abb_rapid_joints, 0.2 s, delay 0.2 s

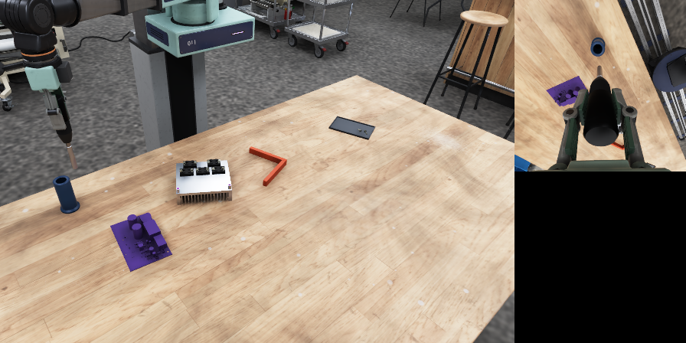R joints 55 96 147 147 1 -97 -116, 480 -611 266, 1 2 -100, -87 49 0, 33. Torso joints 685. Base. Camera 1345 -762 723, -60 52 -61, 63 78 4
MoveAbsJ [55.3,96.0,147.5,147.5,1.2,-96.7,-115.9], vmax, fine, tool0;
g_MoveTo 33.4;
Set_torso [685.0];
Set_base [0.0,0.0,0.0];

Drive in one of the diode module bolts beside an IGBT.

MoveAbsJ [47.3,95.7,117.1,117.1,1.1,-95.8,-107.9], vmax, fine, tool0;
g_MoveTo 14.6;
Set_base [0.0,0.3,0.0];
